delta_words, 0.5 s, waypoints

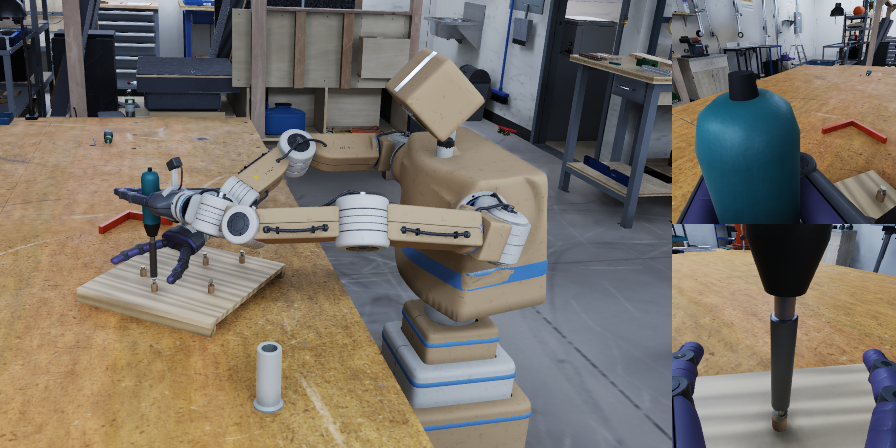R -344 594 1281, -51 21 -83, -85 0 52, 126, tips 0 -75 146, 0 74 147. L -370 456 1347, -75 5 66, 66 1 75, 0, tips 0 -22 143, 0 -30 157. Base. Camera 1440, 2 35 94, 100 -5 0

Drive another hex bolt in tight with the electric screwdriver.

R right 0t500501500i500500500 L down 4 away 1 tipaway 0t501465466i499556482 B500500500
